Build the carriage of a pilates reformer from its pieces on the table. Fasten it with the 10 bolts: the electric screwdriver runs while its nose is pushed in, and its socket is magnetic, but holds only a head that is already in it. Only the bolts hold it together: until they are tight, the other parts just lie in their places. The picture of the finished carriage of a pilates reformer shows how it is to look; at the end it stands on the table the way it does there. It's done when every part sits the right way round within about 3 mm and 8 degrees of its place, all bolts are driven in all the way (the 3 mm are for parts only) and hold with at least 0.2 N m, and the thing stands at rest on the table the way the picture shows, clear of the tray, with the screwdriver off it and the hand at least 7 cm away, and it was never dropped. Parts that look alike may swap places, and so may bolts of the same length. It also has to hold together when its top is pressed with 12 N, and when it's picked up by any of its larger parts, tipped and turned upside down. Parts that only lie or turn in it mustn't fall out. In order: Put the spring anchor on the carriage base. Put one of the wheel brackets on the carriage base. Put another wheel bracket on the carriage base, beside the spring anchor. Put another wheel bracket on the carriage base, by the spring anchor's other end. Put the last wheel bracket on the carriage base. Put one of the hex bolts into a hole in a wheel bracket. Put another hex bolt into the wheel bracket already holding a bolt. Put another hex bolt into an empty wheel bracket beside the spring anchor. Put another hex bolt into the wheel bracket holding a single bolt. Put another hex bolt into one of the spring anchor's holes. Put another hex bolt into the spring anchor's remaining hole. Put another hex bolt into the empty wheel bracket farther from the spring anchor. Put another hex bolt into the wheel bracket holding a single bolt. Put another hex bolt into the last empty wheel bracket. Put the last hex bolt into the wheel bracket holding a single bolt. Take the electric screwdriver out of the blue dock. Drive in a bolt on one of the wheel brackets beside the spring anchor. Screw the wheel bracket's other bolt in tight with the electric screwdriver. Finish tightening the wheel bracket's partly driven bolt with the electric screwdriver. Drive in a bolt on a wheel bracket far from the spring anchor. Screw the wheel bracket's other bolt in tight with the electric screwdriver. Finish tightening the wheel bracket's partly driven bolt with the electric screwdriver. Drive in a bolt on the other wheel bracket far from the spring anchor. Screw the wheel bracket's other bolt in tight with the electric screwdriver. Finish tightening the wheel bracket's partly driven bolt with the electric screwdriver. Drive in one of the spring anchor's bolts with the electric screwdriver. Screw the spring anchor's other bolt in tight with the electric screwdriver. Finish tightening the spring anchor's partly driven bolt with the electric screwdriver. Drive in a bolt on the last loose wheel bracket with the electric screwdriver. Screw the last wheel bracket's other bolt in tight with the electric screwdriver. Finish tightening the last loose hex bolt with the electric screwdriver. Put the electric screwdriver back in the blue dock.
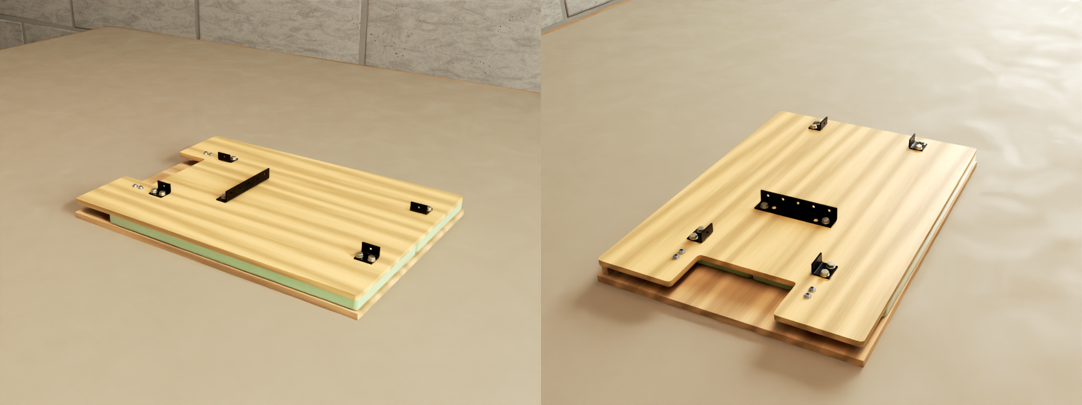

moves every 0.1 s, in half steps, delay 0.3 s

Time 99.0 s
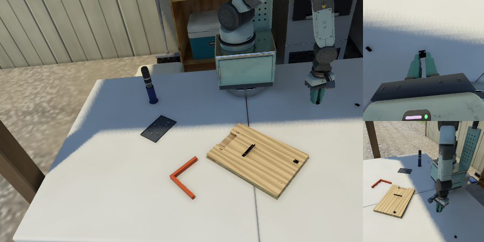C542 R603707485500600500401500483016e583569495

R412500454500526500500
R410498452500528500500
R410498452500528500500
R408498453500528500500
